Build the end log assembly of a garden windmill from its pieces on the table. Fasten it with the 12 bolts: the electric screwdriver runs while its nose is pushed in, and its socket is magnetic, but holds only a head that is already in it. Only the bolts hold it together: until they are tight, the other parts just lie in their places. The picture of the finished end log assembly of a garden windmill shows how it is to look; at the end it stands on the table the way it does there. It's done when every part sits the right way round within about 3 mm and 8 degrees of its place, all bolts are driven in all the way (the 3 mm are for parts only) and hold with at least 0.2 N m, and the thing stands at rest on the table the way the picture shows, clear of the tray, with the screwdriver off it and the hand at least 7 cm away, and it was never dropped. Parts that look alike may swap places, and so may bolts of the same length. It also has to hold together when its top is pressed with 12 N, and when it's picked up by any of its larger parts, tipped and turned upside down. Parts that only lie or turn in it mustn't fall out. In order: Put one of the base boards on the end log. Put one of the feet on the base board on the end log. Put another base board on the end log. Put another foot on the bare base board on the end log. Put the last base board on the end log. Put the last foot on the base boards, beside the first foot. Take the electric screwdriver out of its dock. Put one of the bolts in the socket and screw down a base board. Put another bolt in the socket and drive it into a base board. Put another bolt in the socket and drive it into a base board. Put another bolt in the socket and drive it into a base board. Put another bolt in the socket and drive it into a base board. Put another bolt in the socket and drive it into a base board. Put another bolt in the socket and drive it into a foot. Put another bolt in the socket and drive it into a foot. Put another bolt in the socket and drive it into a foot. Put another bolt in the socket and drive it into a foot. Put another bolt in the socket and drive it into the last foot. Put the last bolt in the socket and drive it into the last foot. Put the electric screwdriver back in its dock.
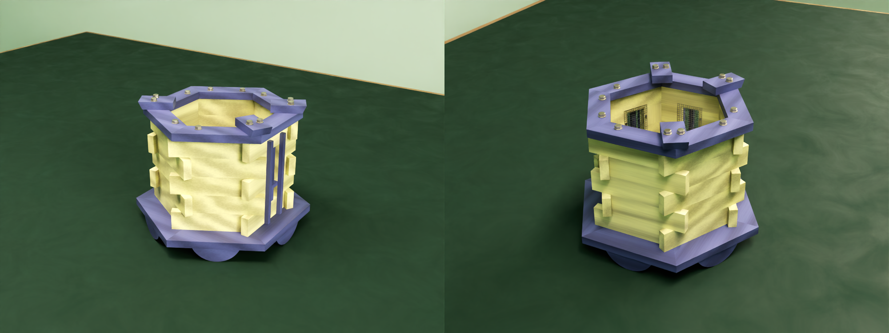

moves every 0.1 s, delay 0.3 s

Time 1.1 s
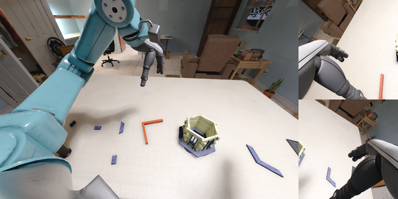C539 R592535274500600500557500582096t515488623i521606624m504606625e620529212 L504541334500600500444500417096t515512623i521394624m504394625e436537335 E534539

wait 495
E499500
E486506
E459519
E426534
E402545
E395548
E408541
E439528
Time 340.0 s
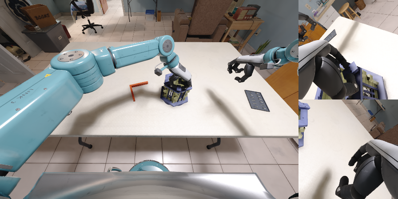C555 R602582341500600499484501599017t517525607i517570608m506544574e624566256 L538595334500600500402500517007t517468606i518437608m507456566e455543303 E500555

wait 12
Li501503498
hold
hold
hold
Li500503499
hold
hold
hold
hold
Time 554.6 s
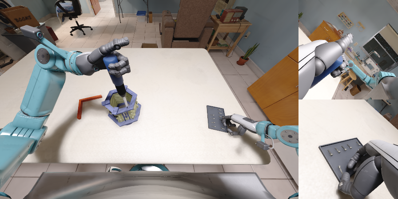C555 R601630292485599496477500597004t518533607i518561608m507544574e619576200 L484541293562499422422495438000t566406579i521455580m505458578e398585270 E500555

hold
hold
hold
hold
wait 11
L499500499
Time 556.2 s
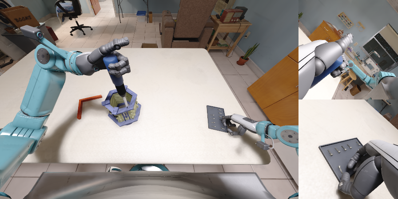C555 R601630292485599496477500597004t518533607i518561608m507544574e619576200 L484541293562499422422495438000t566406579i521455580m505458578e398585270 E500555

L498501499
L498501499
L499501499
L500502500
hold
L500499500
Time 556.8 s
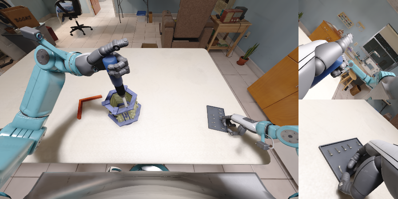C555 R601630292485599496477500597004t518533607i518561608m507544574e619576200 L483541292562499422422495438000t566406579i521455580m505458578e397585269 E500555

hold
hold
hold
hold
hold
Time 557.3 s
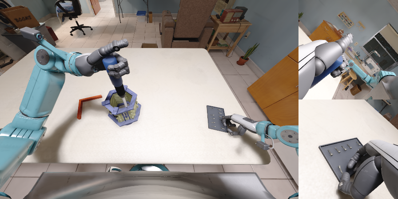C555 R601630292485599496477500597004t518533607i518561608m507544574e619576200 L483542292562499422422495438000t566406579i521455580m505458578e397585269 E500555

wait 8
L501500500
hold
L501500501
hold
L500501500
L499501500
hold
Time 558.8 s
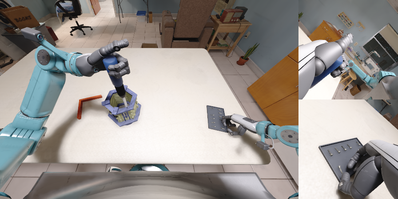C555 R601630292485599496477500597004t518533607i518561608m507544574e619576200 L483542293562499422422495438000t566406579i521455580m505458578e398585269 E500555

L499500500
L499500499
L500500498
L501500498
L502501499
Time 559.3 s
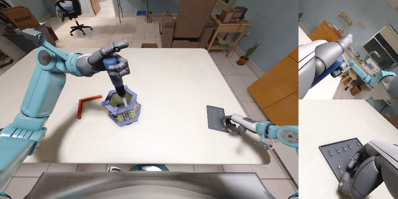C555 R601630292485599496477500597004t518533607i518561608m507544574e619576200 L483542293562499422422495438000t566406579i521455580m505458578e398586269 E500555

L502501500
L501500501
L500500502
L499500502
L498500501
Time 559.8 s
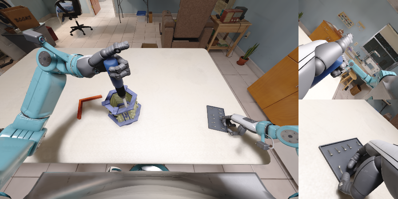C555 R601630292485599496477500597004t518533607i518561608m507544574e619576200 L483543292562499422422495438000t566406579i521455580m505458578e398586268 E500555

L498500499
L498501498
L500501497
hold
L501500500
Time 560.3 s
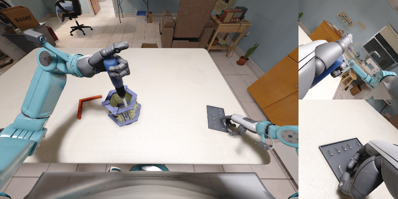C555 R601630292485599496477500597004t518533607i518561608m507544574e619576200 L483543293562499422422495438000t566406579i521455580m505458578e397586268 E500555

L501500501
L501500501
hold
L500500500
hold
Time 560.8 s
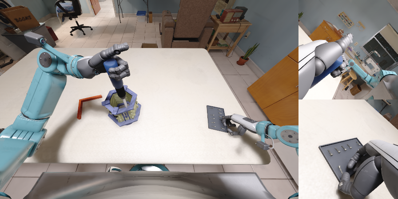C555 R601630292485599496477500597004t518533607i518561608m507544574e619576200 L483544292562499422422495438000t566406579i521455580m505458578e398586268 E500555

L500500500
hold
hold
hold
Le506506499
Le506506499
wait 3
L500501500i501500497m500500497
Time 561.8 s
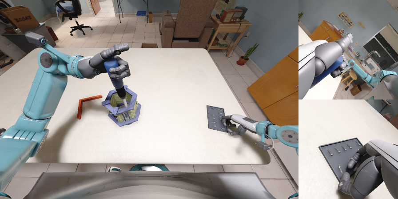C555 R601630292485599496477500597004t518533607i518561608m507544574e619576200 L483544293562499422422495438000t566406579i521455580m505458578e399587268 E500555

L500503500
L500505500i500500495m500500494
L500505500
L500505500
L500505500i500500495
L500505501
L500505501
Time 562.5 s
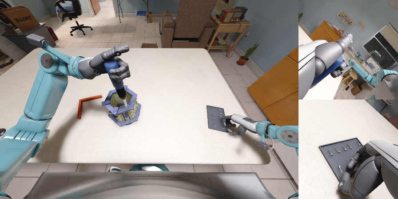C555 R601630292485599496477500597004t518533607i518561608m507544574e619576200 L483545292562500422422496438000t566406579i522455580m505458578e399588268 E500555

L500505501
L500506501
L500506501
L500506501
L500506501
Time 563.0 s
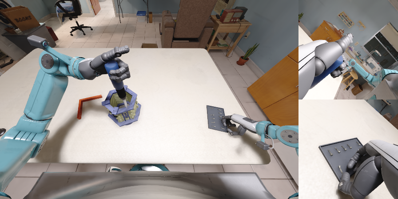C555 R601630292485599497477500597004t518533607i518561608m507544574e619576200 L483546292562501422422496438000t566406579i521456580m505459578e399588267 E500555

L500507501
hold
hold
hold
hold
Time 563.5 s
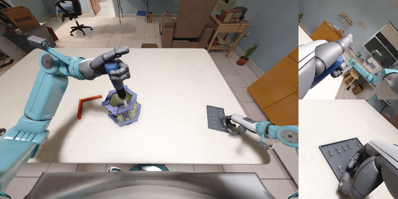C555 R601630292485599497477500597004t518533607i518561608m507544574e619576200 L483546292562501422422496438000t566406579i521455580m505459578e399588267 E500555

hold
L500506501
L500507501
hold
hold
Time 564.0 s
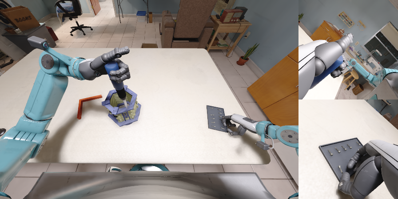C555 R601630292485599497477500597004t518533607i518561608m507544574e619576200 L483546292562501422422496438000t566406579i521455580m505459578e399588267 E500555

hold
hold
hold
hold
L500507502
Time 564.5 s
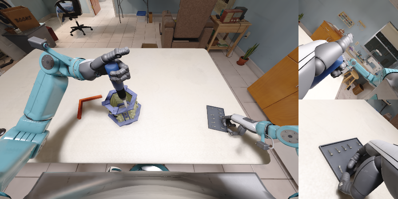C555 R601630292485599497477500597004t518533607i518561608m507544574e619576200 L483546292562502422422496438000t567406579i521455580m505459578e399588267 E500555

hold
hold
hold
hold
L500507501
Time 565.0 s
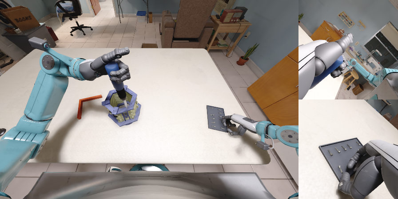C555 R601630292485599497477500597004t518533607i518561608m507544574e619576200 L483547293562502422422496438000t567406579i521455580m505459578e399588267 E500555

hold
hold
hold
hold
hold
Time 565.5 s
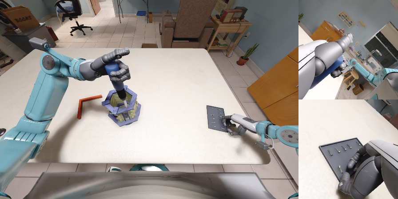C555 R601630292485599497477500597004t518533607i518561608m507544574e619576200 L483547292562502422422496438000t567406579i521455580m505459578e399588267 E500555

L500507501
hold
hold
hold
hold
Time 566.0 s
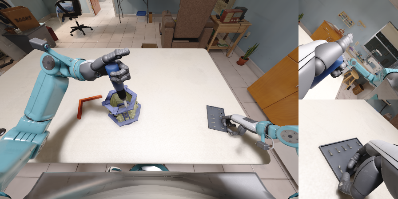C555 R601630292485599497477500597004t518533607i518561608m507544574e619576200 L483547292563502422422496437000t567406579i522455580m505458578e399588267 E500555

Lm500499494
hold
L500507501
hold
hold
hold
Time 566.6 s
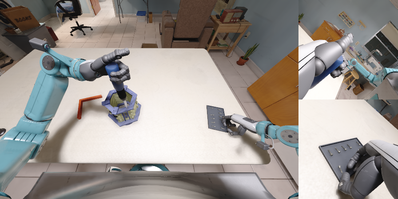C555 R601630292485599497477500597004t518533607i518561608m507544574e619576200 L483547292562502422422497437000t567406579i522455580m505459578e399588267 E500555

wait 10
Le507510494
hold
hold
hold
hold
L501506502
L500503502
L501499502496500500500
L509498506494499504500
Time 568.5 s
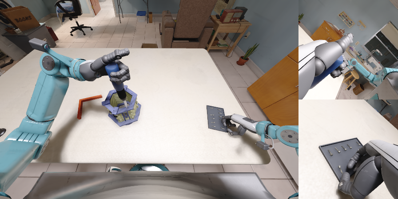C555 R601630293485599497477500597004t518533607i518561608m507544574e619576200 L483547292563502422422497437000t567406579i522455580m505459578e400589267 E500555

L518499511492499509500
L526502515491500513500
L529506516490500515500
L530508516490499516500
L527509514491499515500
